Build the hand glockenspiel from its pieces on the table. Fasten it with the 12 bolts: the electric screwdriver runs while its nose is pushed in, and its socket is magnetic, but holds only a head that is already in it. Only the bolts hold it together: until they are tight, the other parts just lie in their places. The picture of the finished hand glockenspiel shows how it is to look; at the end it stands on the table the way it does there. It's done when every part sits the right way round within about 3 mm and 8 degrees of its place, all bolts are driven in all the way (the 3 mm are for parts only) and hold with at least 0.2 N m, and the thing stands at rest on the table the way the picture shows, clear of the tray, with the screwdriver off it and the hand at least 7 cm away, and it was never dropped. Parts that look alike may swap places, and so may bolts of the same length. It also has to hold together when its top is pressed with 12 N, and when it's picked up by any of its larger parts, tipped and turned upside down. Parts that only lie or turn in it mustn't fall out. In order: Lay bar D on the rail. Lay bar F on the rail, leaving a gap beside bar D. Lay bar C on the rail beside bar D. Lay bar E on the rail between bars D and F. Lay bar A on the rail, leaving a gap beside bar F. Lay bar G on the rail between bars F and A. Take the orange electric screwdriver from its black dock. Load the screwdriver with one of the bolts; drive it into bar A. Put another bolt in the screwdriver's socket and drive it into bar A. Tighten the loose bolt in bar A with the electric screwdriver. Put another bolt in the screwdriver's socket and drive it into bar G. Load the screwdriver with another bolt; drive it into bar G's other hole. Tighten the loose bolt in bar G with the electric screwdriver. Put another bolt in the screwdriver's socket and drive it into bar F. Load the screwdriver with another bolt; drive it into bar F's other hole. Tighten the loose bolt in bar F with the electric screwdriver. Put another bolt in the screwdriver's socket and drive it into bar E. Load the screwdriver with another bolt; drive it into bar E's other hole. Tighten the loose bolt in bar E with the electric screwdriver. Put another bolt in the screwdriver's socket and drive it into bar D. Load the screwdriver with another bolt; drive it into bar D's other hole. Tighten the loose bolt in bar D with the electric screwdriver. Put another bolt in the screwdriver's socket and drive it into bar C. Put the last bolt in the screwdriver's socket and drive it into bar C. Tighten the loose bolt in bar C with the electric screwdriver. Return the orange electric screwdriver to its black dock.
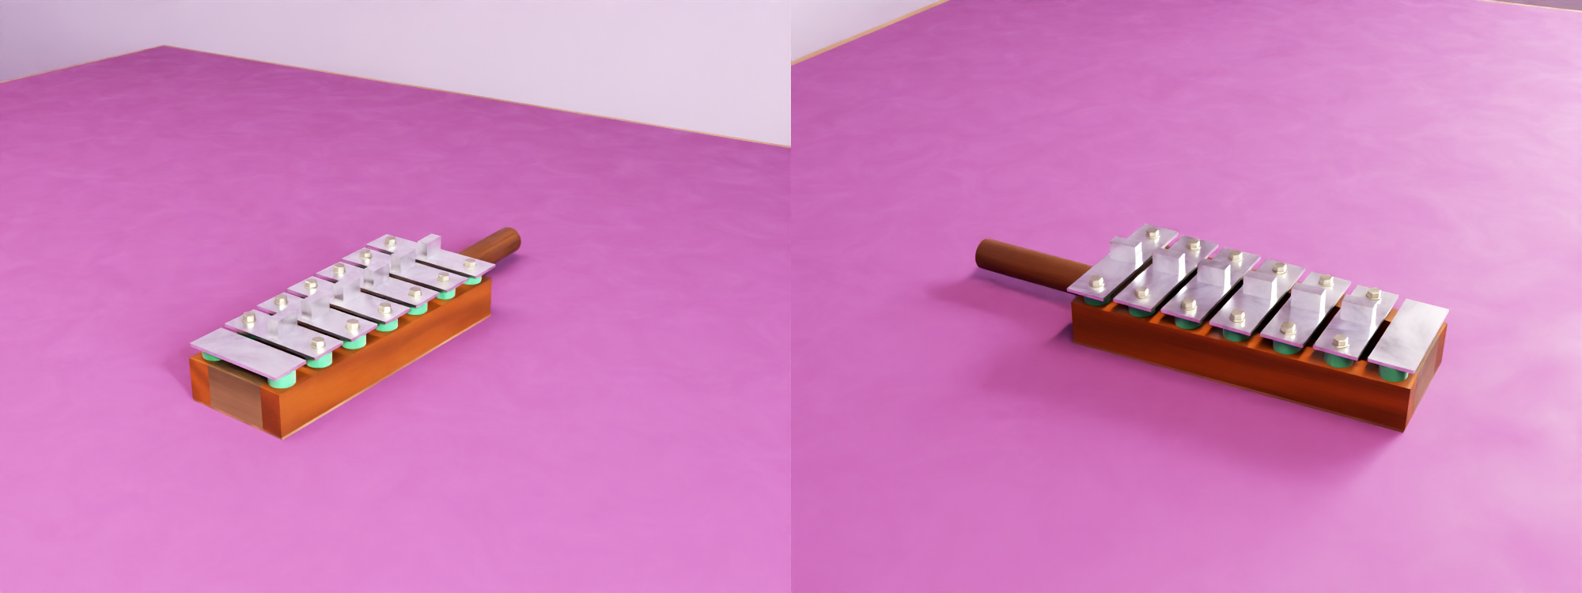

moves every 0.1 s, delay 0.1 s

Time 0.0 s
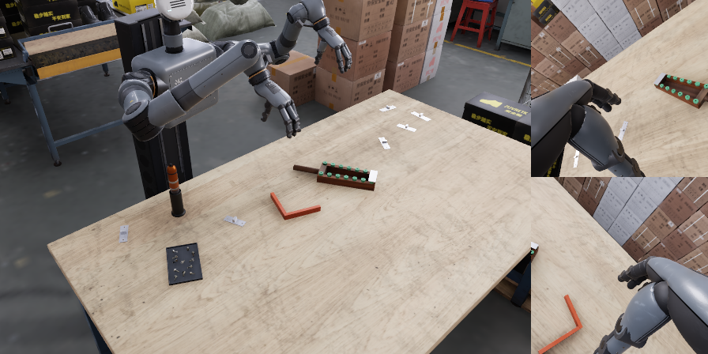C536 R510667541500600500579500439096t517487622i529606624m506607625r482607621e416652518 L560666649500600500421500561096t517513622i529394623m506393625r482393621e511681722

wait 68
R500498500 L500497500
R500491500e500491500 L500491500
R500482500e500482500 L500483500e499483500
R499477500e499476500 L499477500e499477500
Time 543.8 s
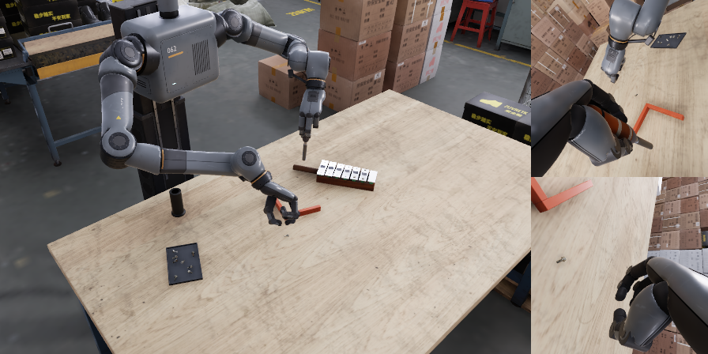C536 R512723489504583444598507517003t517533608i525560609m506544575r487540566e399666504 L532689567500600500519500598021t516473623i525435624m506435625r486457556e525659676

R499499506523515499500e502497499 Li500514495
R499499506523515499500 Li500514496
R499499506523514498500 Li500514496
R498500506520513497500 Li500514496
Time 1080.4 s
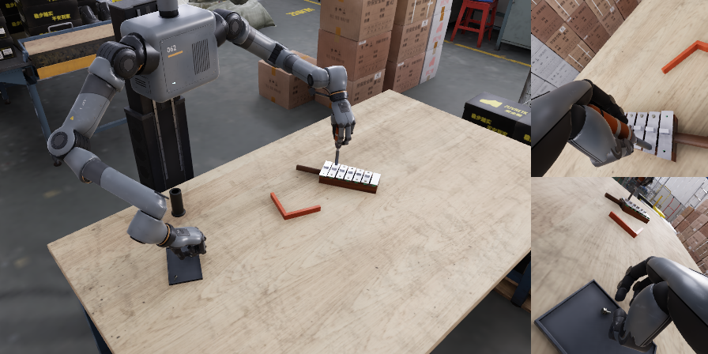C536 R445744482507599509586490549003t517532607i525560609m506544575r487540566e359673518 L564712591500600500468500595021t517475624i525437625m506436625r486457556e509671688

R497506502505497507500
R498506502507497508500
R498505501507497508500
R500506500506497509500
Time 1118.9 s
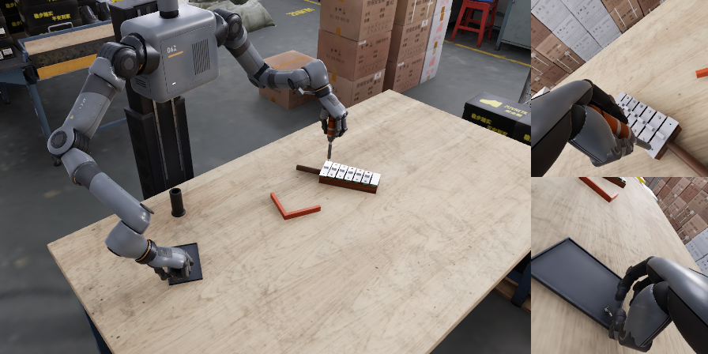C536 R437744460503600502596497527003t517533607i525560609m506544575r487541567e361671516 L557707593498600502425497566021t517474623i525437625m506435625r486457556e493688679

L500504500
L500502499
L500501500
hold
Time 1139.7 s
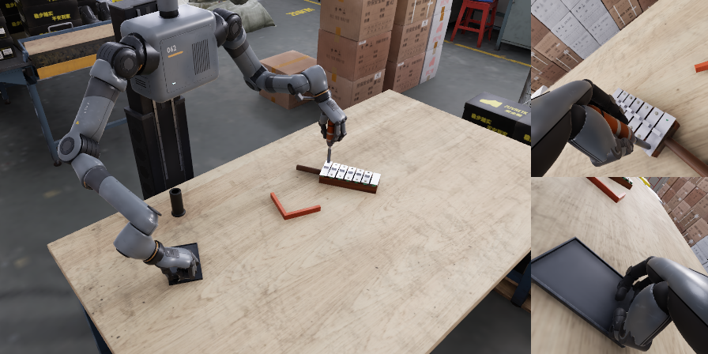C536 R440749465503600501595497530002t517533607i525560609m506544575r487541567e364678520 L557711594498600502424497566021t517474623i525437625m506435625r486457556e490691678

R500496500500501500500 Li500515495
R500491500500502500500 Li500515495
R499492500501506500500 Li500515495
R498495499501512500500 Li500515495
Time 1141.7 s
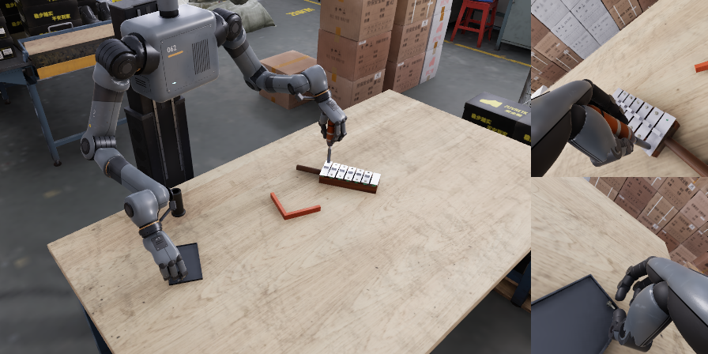C536 R436744462509599494557490418003t517532607i525560609m506544575r487541567e363695555 L557711594498600502424497566021t517474623i525437625m506435625r486457556e490690678

Li500515495
Li500515495
Li500515495
Li500515495
Li500515495
Li500515495
R500500500 Li500515495
Li500515495
Li500515495
Li500515495
Li500515495
Li500515495
Li500515495
Li500515495
Li500515495
Li500515495
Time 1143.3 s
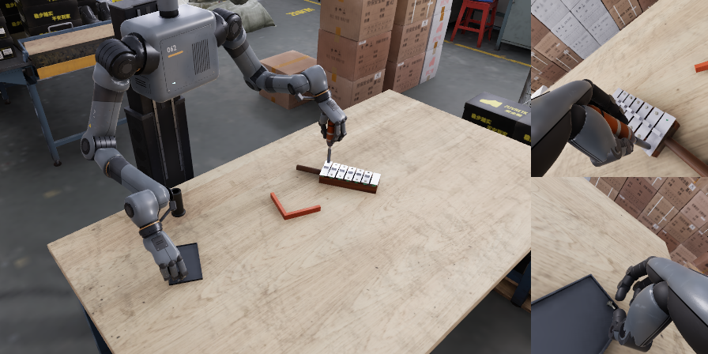C536 R436744462509599494557490418003t517532607i525560609m506544575r487541567e364695555 L557711594498600502424497566021t517474623i525437625m506435625r486457556e490690678

Li500515495
Li500515495
Li500515495
Li500515495
Li500515495
Li500515495
Li500515495
Li500515495
Li500515495
Li500515495
Li500515495
Li500515495
Li500515495
Li500515495
R500498500500502500500 Li500515495
R500495500500505501500 Li500515495
R501490499500508501500 Li500515495
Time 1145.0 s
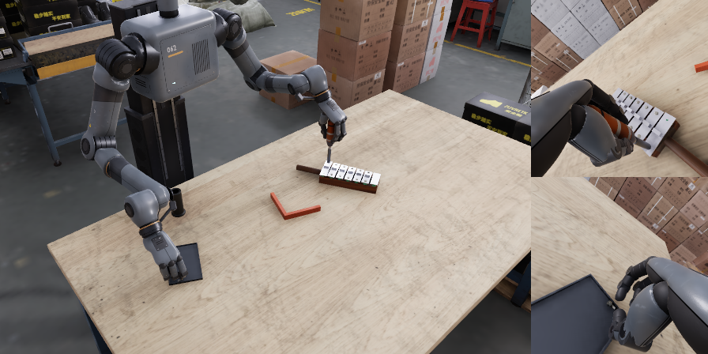C536 R436744462509599494555490417003t517532607i525560609m506544575r487541567e365696556 L557711594498600502424497566021t517474623i525437625m506435625r486457556e490690678

R501484499501513501500 Li500515495
R501483498502517502500 Li500515495
R501492498502521503500 Li500515495
R501502498502522503500e521505501 Li500515495
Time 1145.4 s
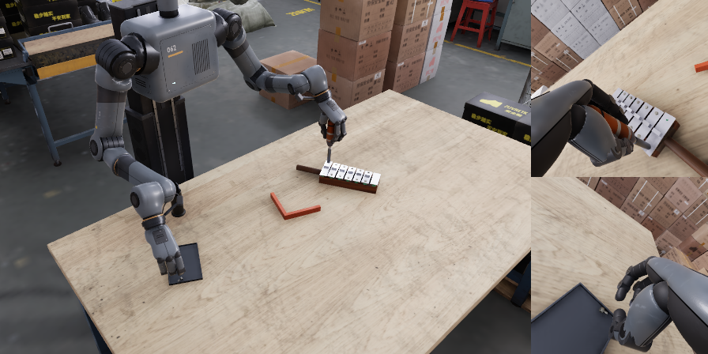C536 R436738461505600494536493407003t517532607i525560609m506544575r487541567e374699559 L557711594498600502424497566021t517474623i525437625m506435625r486457556e490690678

R500511498503520502500e510501494 Li500515495
R500515497502515501500e505500492 Li500515495
R500515498501509501500e502499494 Li500515495
R500510500500504501500 Li500515495
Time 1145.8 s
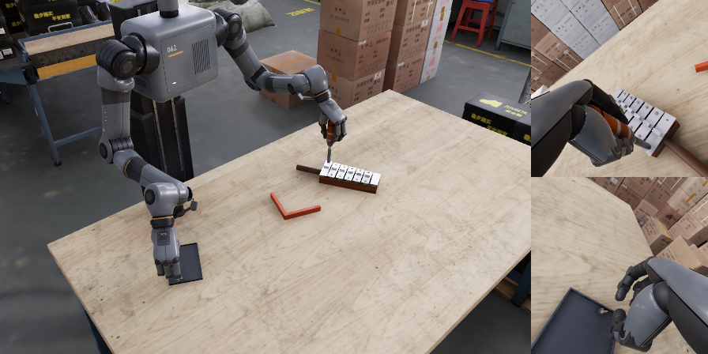C536 R436742460502600497511497401003t517532607i525560609m506544575r487541567e377699556 L557711594498600502424497565021t517474623i525437625m506435625r486457556e490690678

Li500515495
R500502501 Li500515495
R500501500500500500500 Li500515495
Li500515495
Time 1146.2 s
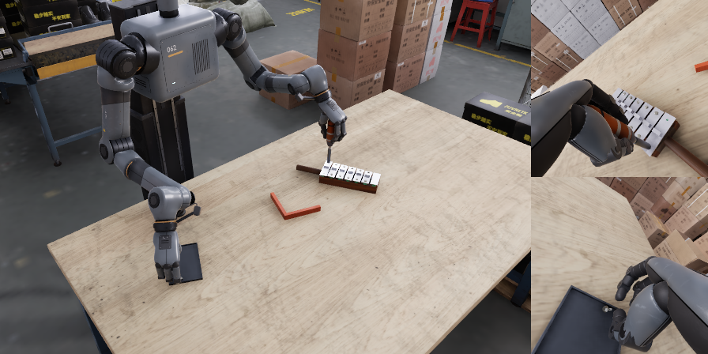C536 R436744460501600497508497400003t517532607i525560609m506544575r487541567e377699556 L557711594498600502425497566021t517474623i525437625m506435625r486457556e490690678

Li500515495
Li500515495
Li500515495
Li500515495
Li500515495
Li500515495
Li500515495
Li500515495
Li500515495
Li500515495
Li500515495
Li500515495
Li500515495
Li500515495
Li500515495
Li500515495
Li500515495
Li500515495
Li500515495
Li500515495
Li500515495
Li500515495
Li500515495
Li500515495
Li500515495
Li500515495
Li500515495
Li500515495
Li500515495
Li500515495
R501501501500502500500 Li500515495
R503502501500503500500 Li500515495
R504502501500503500500 Li500515495
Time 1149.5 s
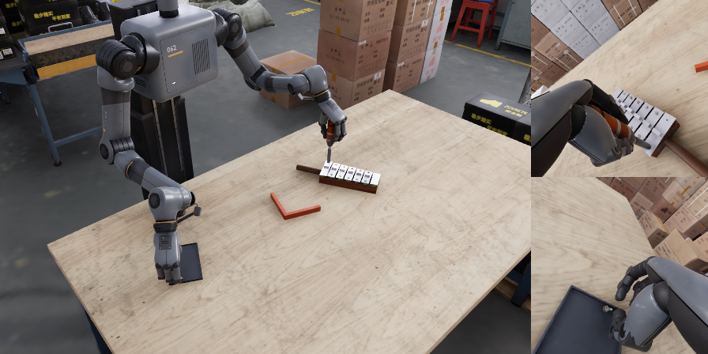C536 R436745460501600497507497400003t517532607i525560609m506544575r487541567e378699556 L557711594498600502425497566021t517474623i525437625m506435625r486457556e490690678

R504502501500503500500 Li500515495
R502504501500503500500 Li500515495
R500506500500503500500 Li500515495
R500508500 Li500515495
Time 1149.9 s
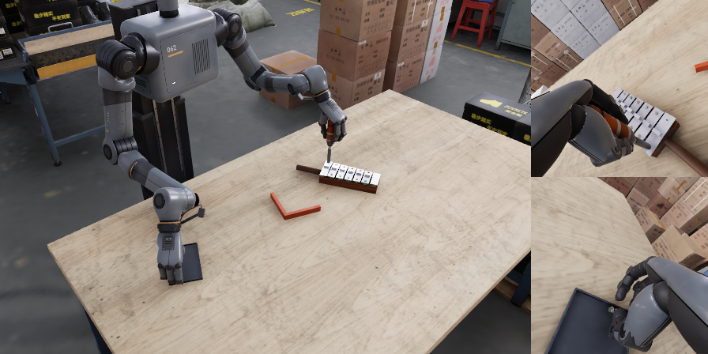C536 R438746461501600497502497400003t517532607i525560609m506544575r487541567e380700557 L557711594498600502424497566021t517474623i525437625m506435625r486457556e490690678

R500508500500501500500 Li500515495
R500505500 Li500515495
R500502501 Li500515495
R500502501 Lt504466487i500515495
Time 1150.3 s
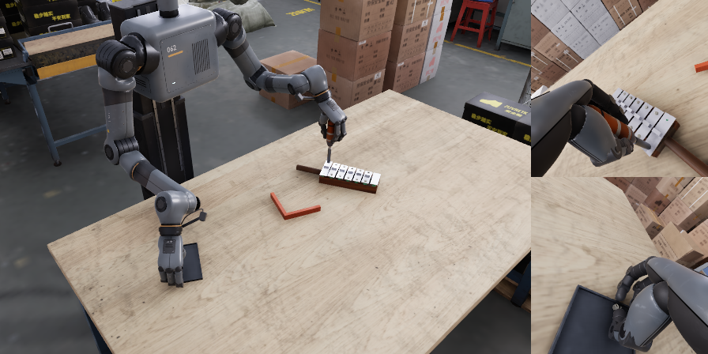C536 R438749460501600496501496400003t517532607i525560608m506544575r487541567e381700557 L557711594498600502425497566021t517474623i525437625m506435625r486457556e490690678

Li500515495
Li500515495
Li500515495
R499501502 Li500515495
R498501504 Li500515495
R498501505 Li500515495
R498501505 Li500515495
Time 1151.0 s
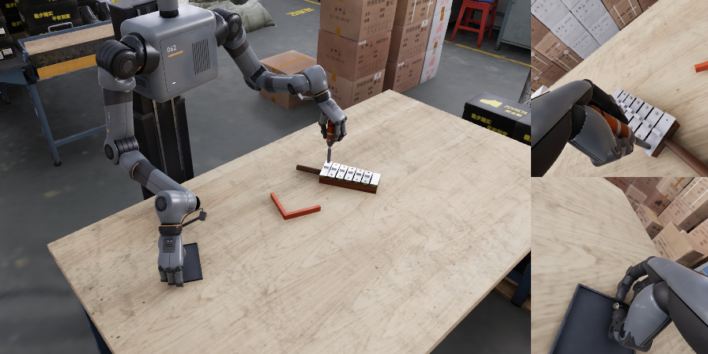C536 R438749461501600497501497400003t517532607i525560609m506544575r487541567e380700558 L557711594498600502424497566021t517474623i525437625m506435625r486457556e490690678

R498501505 Li500515495
R497501505i500500501 Li500515495
R497501505 Li500515495
R498501504 Li500515495
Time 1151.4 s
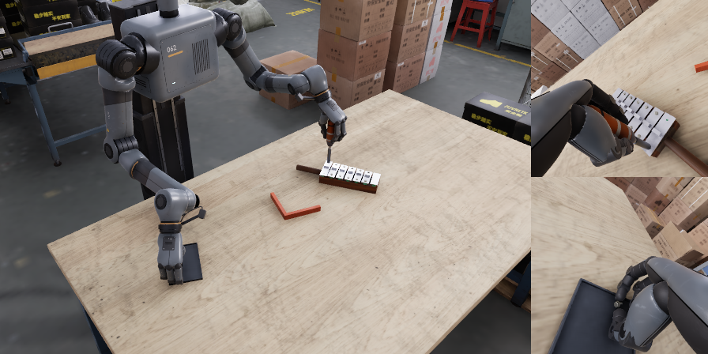C536 R437749464501600497501497400003t517532607i525560609m506544575r487541567e379700560 L557711594498600502424497565021t517474623i525437625m506435625r486457556e490690678

R499500504 Li500515495
R498500504 Li500515495
R498500503 Li500515495
Ri500500499 Li500515495
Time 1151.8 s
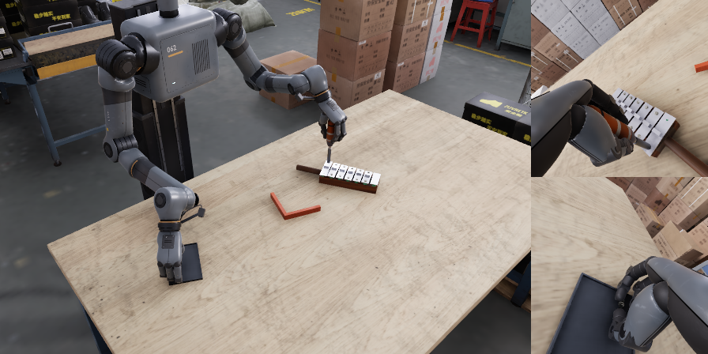C536 R436749465501600497501497400003t517532607i525560610m506544575r487541567e378700561 L557711594498600502424497565021t517474623i525437625m506435625r486457556e490690678

Li500515495
Li500515495
Re533505522 Li500515495
Li500515495
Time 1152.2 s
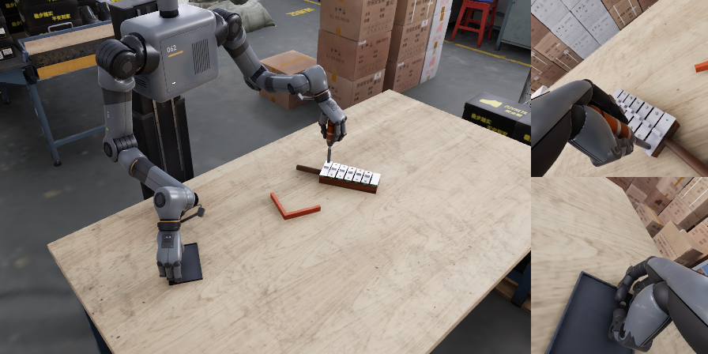C536 R436749465501600496501496400003t517532607i525560609m506544575r487541567e384701565 L557711594498600502424497565021t517474623i525437625m506435625r486457556e490690678

Li500515495
Li500515495
R499499499 Li500515495
R500495500e495499497 Li500515495
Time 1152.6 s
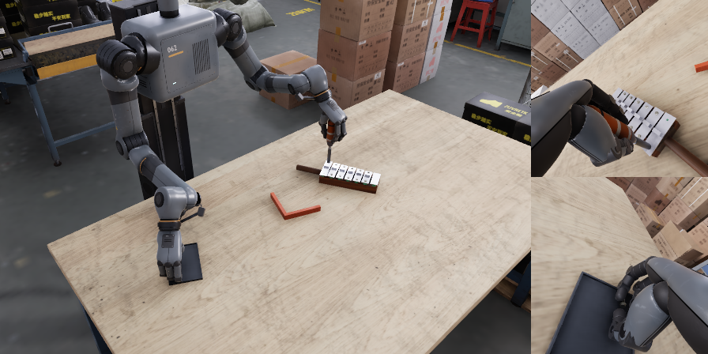C536 R436749465501600497501497400003t517532607i525560609m506544575r487541567e387701567 L557711594498600502425497566021t517474623i525437625m506435625r486457556e490691678

R501491500500498500500e489499494 L500500500i500515495
R500493499500492500500e480498490 Li500515495
R500496498500487500500e470496484 Li500515495
R500499498501482500500 Li500515495
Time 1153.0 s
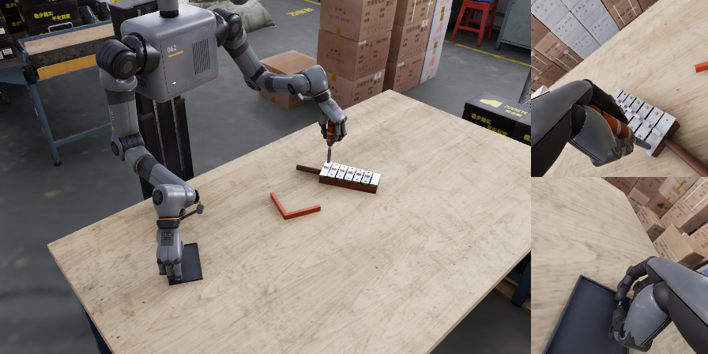C536 R436746465501600497509497400003t517532607i525560609m506544575r487541567e378700562 L557711594498600502425497566021t517474623i525437625m506435625r486457556e490691678

R500499497502477500500 Li500515495
R501498497502473500500 Li500515495
R501498497501471500500 Li500515495
R501499496501471500500 Li500515495
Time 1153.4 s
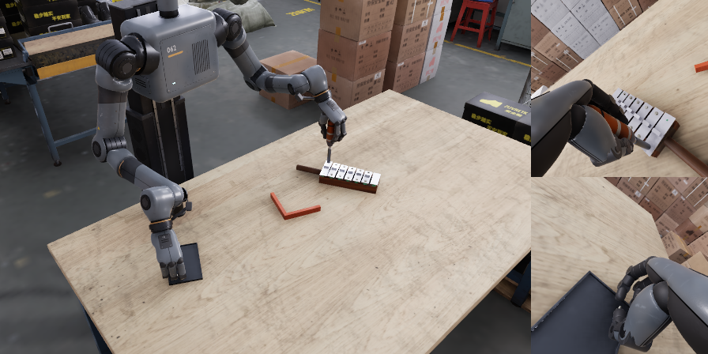C536 R436746464500600499543499410003t517532607i525560609m506544575r487541567e366696554 L557711594498600502425497566021t517474623i525437625m506435625r486457556e490691678

R501498495501471500500 Li500515495
R501498496501470501500 Li500515495
R501498496501470501500 Li500515495
R501497496501471500500 Li500515495
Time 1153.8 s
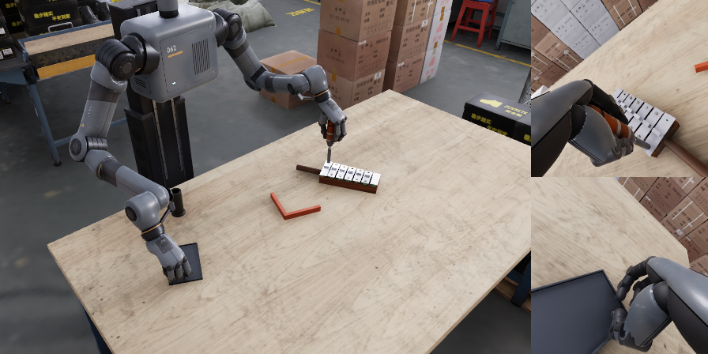C536 R437746463498600500578501438003t517532607i525560609m506544575r487541567e357687539 L557711594498600502425497566021t517474623i525437625m506435625r486457556e490691678

R501498496501471500500 Li500515495
R501498496500472501500e500482472 Li500515495
R502497496500473501500 Li500515495
R502498497500477500500 Li500515495
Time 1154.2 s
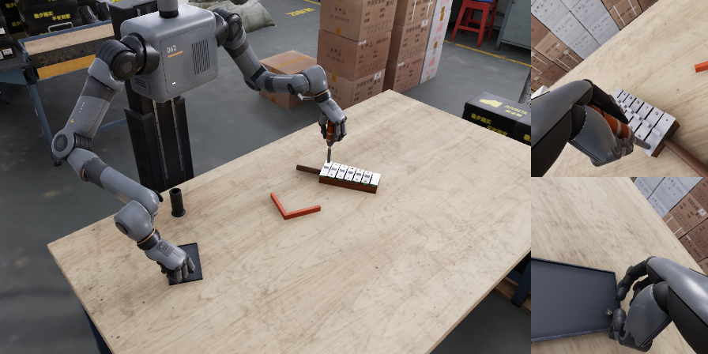C536 R437745461497600499597503476003t517532607i525560609m506544575r487541567e356679527 L557711594498600502424497566021t517474623i525437625m506435625r486457556e490691678

R501498497500482500500 Li500515495
R500499498500486500500 Li500515495
R500499499501490500500 Li500515495
Li500515495
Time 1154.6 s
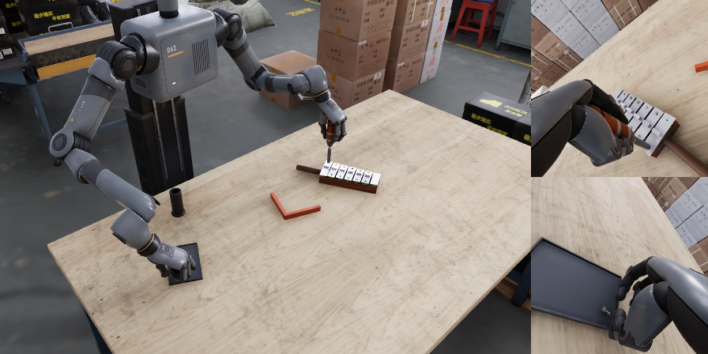C536 R437744460497600498600503502003t517532607i525560609m506544575r487541567e359676522 L557711594498600502424497566021t517474623i525437625m506435625r486457556e490691678

Li500515495
Li500515495
Li500515495
Li500515495
Li500515495
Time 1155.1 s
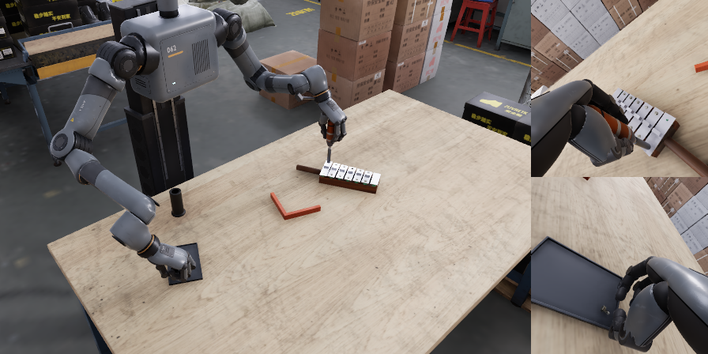C536 R437744460497600499600503504003t517532607i525560609m506544575r487541567e359676522 L557711594498600502424497566021t517474623i525437625m506435625r486457556e490691678

Li500515495
Li500515495
Li500515495
Li500515495
Li500515495
Li500515495
Li500515495
Li500515495
Li500515495
Li500515495
Li500515495
Li500515495
Li500515495
Li500515495
Li500515495
Li500515495
Li500515495
Li500515495
Li500515495
Li500515495
Li500515495
Li500515495
Li500515495
Li500515495
Li500515495
Li500515495
Li500515495
Li500515495
R499502501502496502500 Li500515495
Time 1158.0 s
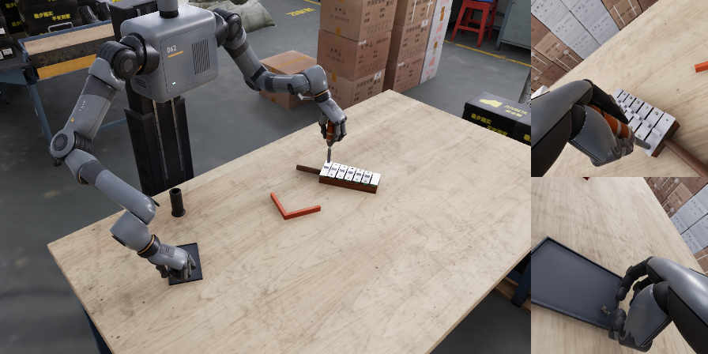C536 R437744460497600499600503504003t517532607i525560609m506544575r487541567e359676522 L557711594498600502424497566021t517474623i525437625m506435625r486457556e490691678

R497505503506491504500 Li500515495
R497506503509488505500 Li500515495
R497505502509487505500 Li500515495
R498506501509487505500 Li500515495
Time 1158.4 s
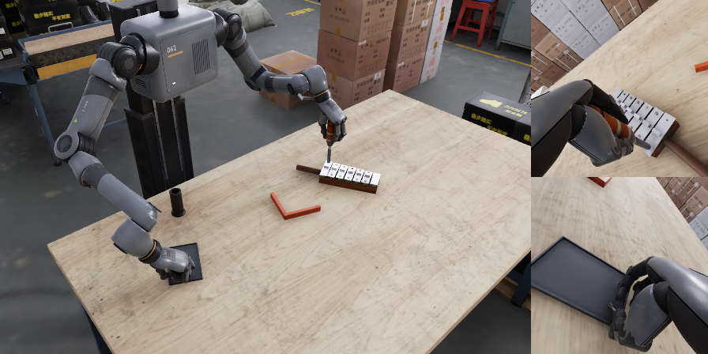C536 R436747461489599509597509521003t517532607i525560609m506544575r487541567e366675516 L557711594498600502424497565021t517474623i525437625m506435625r486457556e490691678

R500507500509487506500 Li500515495
R501506500506490505500 Li500515495
R501505500 Li500515495
R500504500501499501500 Li500515495
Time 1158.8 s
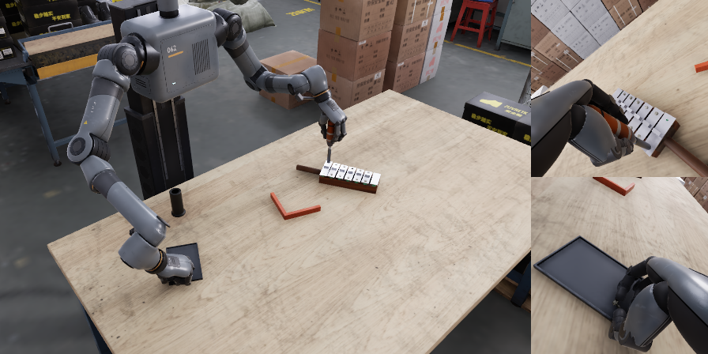C536 R436749461481597516593512536003t517532607i525560608m506544575r487541567e376673511 L557711594498600503424497565021t517474623i525437625m506435625r486457556e490691678

R499503500 Li500515495
Ri500500501 Li500515495
R499502500t500500501 Li500515495
Li500515495
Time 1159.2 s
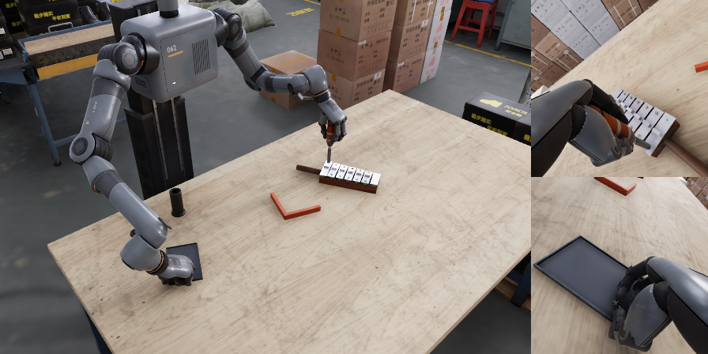C536 R436749461481597516592512536002t517533608i525559609m506544575r487541567e377673511 L557711594498600502424497566021t517474623i525437625m506435625r486457556e490691678

R499501500 Li500515495
Rt500501500i500499500 Li500515495
R499502500t500504499i500497499m500500498r500500498 Li500515495
Rt501505498i500496498m500500497r500500497 Li500515495
Li500515495
Rt500503499i500497499m500500497r500500497 Li500515495
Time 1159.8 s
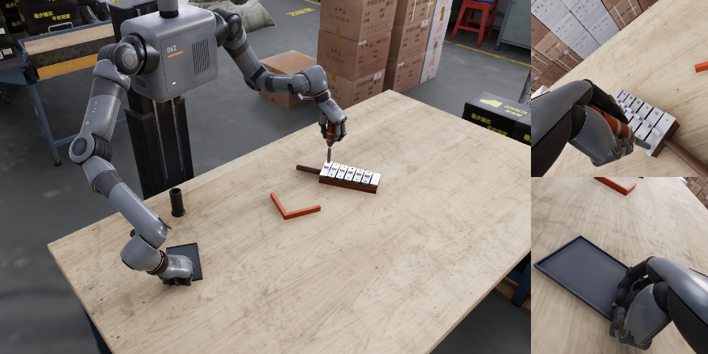C536 R436750461481597516593512536000t518537606i525556607m506544573r487541564e377674511 L557711594498600502424497566021t517474623i525437625m506435625r486457556e490691678

Rm500500497r500500497 Li500515495
Rm500500497 Li500515495
Rt500502500i500498500m500500497r500500497 Li500515495
R500501500m500500497 Li500515495
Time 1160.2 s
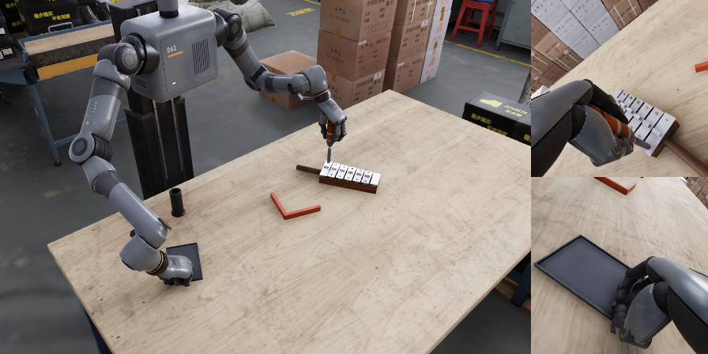C536 R436750461481597516593512536000t518539606i525554607m506544569r487541561e377674511 L557711594498600502425497566021t517474623i525437625m506435625r486457556e490691678

Rm500500497r500501497 Li500515495
R500502500t500501500i500499500m500500497 Li500515495
Rm500500499r500501500 Li500515495
Rt500502500 Li500515495
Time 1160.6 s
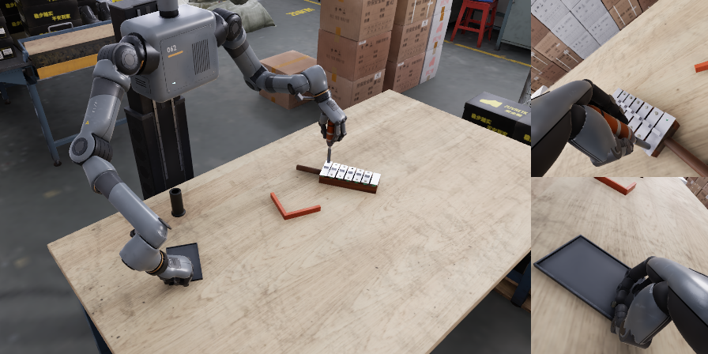C536 R436750461481597516593512536000t518539606i525554607m506544565r487542558e377674511 L557711594498600502425497566021t517474623i525437625m506435625r486457556e490691678

R500501500t500502499i500498500m500501500r500501500 Li500515495
Rt500503499m500501499r500501499 Li500515495
Rm500501498r500501498 Li500515495
Ri500498499 Li500515495
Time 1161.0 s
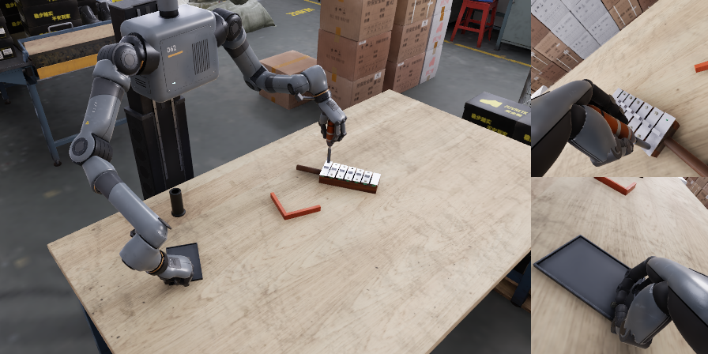C536 R436750461481597516593512536000t517539606i525553608m506545565r486543558e377674511 L557711594498600502425497566021t517474623i525437625m506435625r486457556e490691678

Li500515495
Rt501503499 Li500515495
Li500515495
Li500515495
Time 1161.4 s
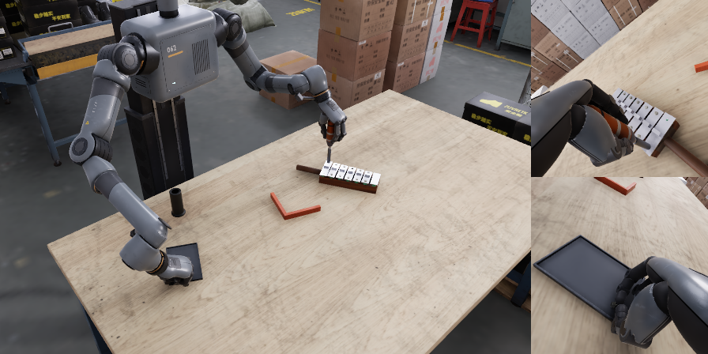C536 R436750461481597516593512536000t517539606i525553607m506545564r486543557e377674511 L557711594498600502425497566021t517474623i525437625m506435625r486457556e490691678

Ri500497499 Li500515495
Li500515495
Li500515495
Li500515495
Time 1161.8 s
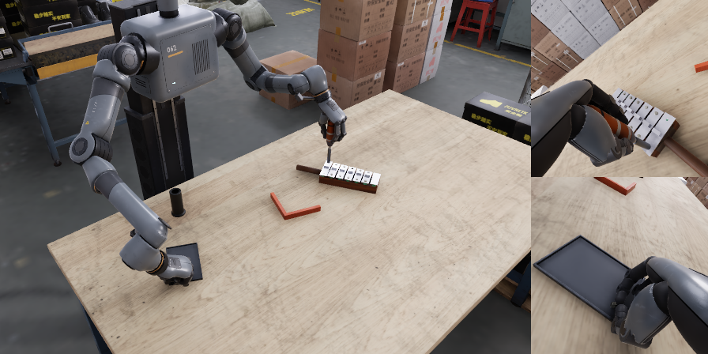C536 R436750461481597516593512536000t517539606i525553608m506545564r486543557e377674511 L557711594498600502424497566021t517474623i525437625m506435625r486457556e490691678

Re508515511 Li500515495
Li500515495
Rt501504499 Li500515495
Li500515495
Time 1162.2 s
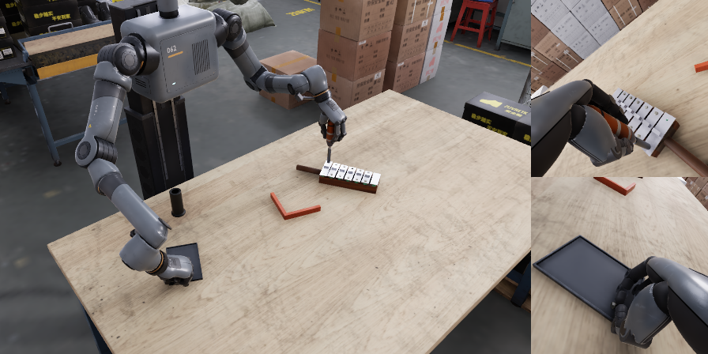C536 R436750461481597516593512536000t517539607i524553608m506545564r486543557e379677514 L557711594498600502424497565021t517474623i525437625m506435625r486457556e490691678

Li500515495
Li500515495
Li500515495
Li500515495
Li500515495
Li500515495
Li500515495
Li500515495
Li500515495
Li500515495
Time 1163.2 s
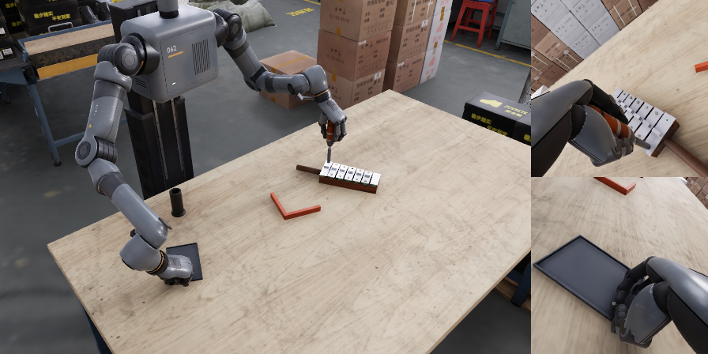C536 R436750461481597516593512536000t517539607i525553608m506545564r486543557e379677514 L557711594498600502425497566021t517474623i525437625m506435625r486457556e490691678

Li500515495
Li500515495
Li500515495
Li500515495
Lt503466486i500515495
Li500515495
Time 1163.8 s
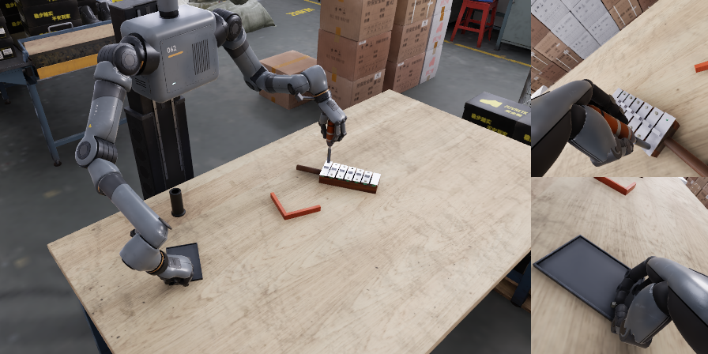C536 R436750461481597516593512536000t517539607i525553608m506545564r486543557e379677514 L557711594498600502425497566021t517474623i525437625m506435625r486457556e490691678

Li500514495
Li500514495
Li500514496
Lt505466487i500514496
Li500514496
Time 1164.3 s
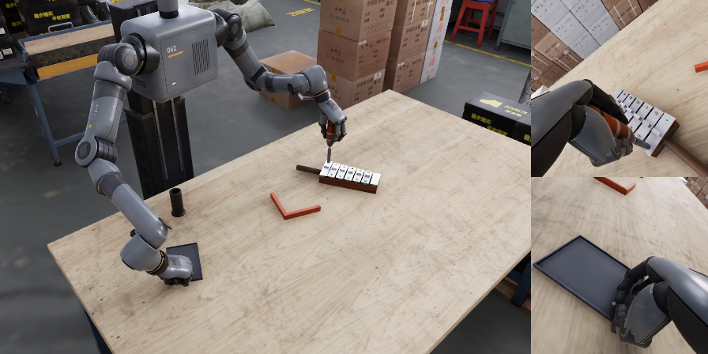C536 R436750461481597516593512536000t517539607i525553608m506545564r486543557e379677514 L557711594498600502425497566021t516474623i525437625m506435625r486457556e490691678

Li500514495
Li500515495
Li500515495
Lt505466486i500514495
Li500514495
R499501500 Li500514495
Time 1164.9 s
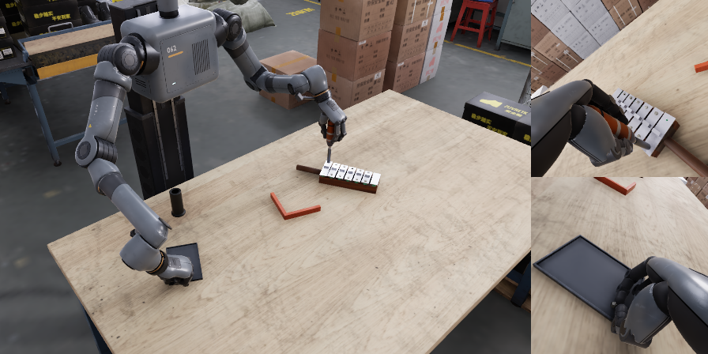C536 R436750461481597516593512536000t517539607i525553608m506545564r486543557e379677514 L557711594498600502425497566021t516474623i525437625m506435625r486457556e490691678

L501501500i500514495
R499500500i500496498 L506501498502500505500i500514495
L511501496504500510500i500514495
R501500500 L515502494505500513500i500515495
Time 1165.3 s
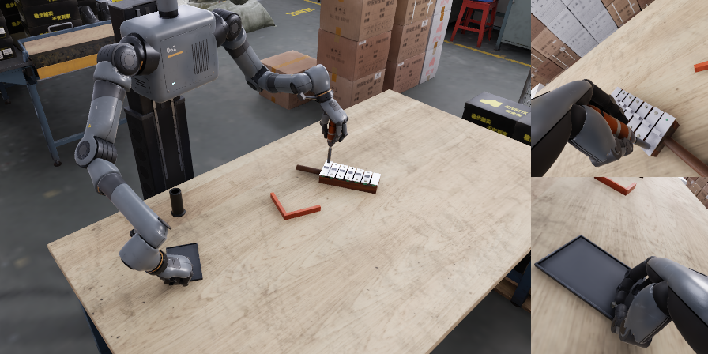C536 R435750461481597516593512536000t517539607i525553608m506545564r486543557e379677514 L559711593491599505425490565021t516474623i525437625m506435625r486457556e495690674

R501499500 L517503494506500515500i500514495
R500497500 L517504494506500515500i500514495
R501494500 L517504494506500514500i500514495
R502488501 L517505493506500514500i500513496
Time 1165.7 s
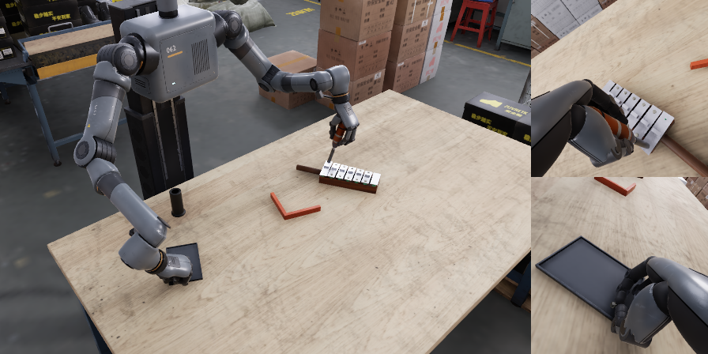C536 R435748462481597516593512536000t517539607i525553608m506545564r486543557e378677514 L565712591469594514430468564021t517475623i525438624m506436624r486457556e506686664

R504481501501501501500 L516505494505500513500i500513496
R510475504504505504500 L513504495504500510500i500513496
R516472509507508507500 L508502497503500507500i500514496
R522467514510511509500 L504498499i500514495
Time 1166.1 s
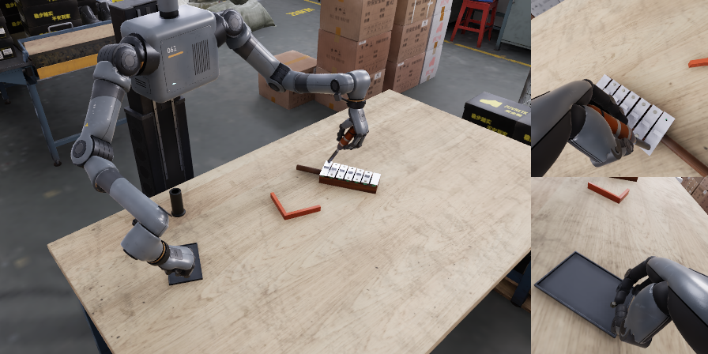C536 R439738464477595523594516530000t517539607i525553608m506545564r486543557e377676513 L570714589454587519437453561021t517474623i525437625m506436625r486457556e514681655

R526464517512514510500 L501495500i500515495
R529466519515516510500 L498492501499500497500i500515495
R532471521518518510500 L495489502498500495500i500514495
R535480523520519510500 L495486501i500514495
